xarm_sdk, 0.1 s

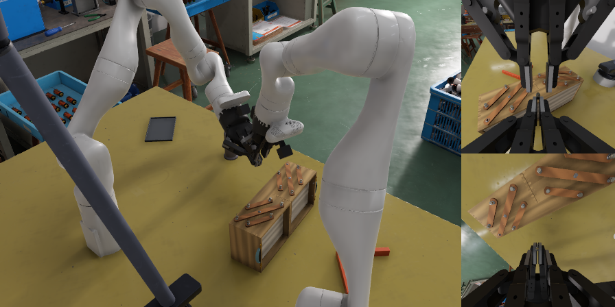R 398 83 227, 11 31 -94, -94 34 0, 20. L 411 114 186, -30 -85 -44, -94 34 0, 3. Camera -348 -544 945, 57 56 -60, 68 -73 -4
right.set_servo_cartesian([398.2, 82.9, 226.8, 179.9, 19.1, -109.9])
right.set_gripper_position(196)
left.set_servo_cartesian([410.7, 114.1, 186.2, -179.9, -64.0, -109.8])
left.set_gripper_position(28)

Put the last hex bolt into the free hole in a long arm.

right.set_servo_cartesian([399.7, 85.7, 218.8, 179.9, 19.1, -109.9])
right.set_gripper_position(129)
left.set_gripper_position(44)
